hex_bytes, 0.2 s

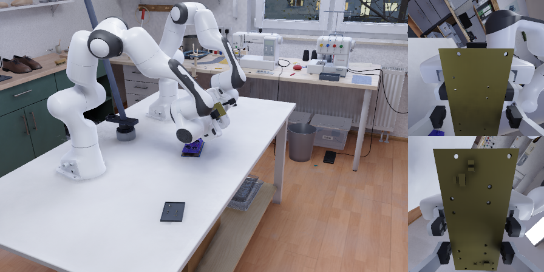R 27 609 1580, 42 1 91, -45 -87 22, 63. L 16 622 1606, -42 1 -91, -45 -87 21, 78. Camera 1587, -1 42 91, 100 2 0

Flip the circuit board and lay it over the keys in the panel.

8008008018008008005A18008007FF80080080058B
